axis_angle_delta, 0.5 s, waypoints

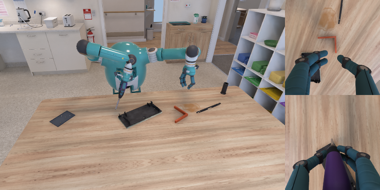R 441 -53 958, 18 -34 -92, -98 0 -19, 24, tips 0 -20 144, 12 19 146, -12 22 146. L 522 379 1023, 0 0 -100, 91 41 0, 24, tips 0 21 145, 12 -20 147, -12 -20 147. Base. Camera 1442 -44 1586, -83 12 -55, 14 99 0

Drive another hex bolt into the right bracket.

right position: 1.7 18.3 1.8; rotation: 0.50 0.43 0.75 33.7; gripper: 0.9; thumb: 0.0 2.7 -1.3; index: 0.0 -2.0 -0.8; middle: 0.0 -2.5 -1.1
left position: 0.0 0.0 0.0; gripper: 2.4; thumb: 0.0 0.1 0.0; index: 0.0 0.0 0.0; middle: 0.0 -0.1 0.0
base: 0.0 0.0 0.0
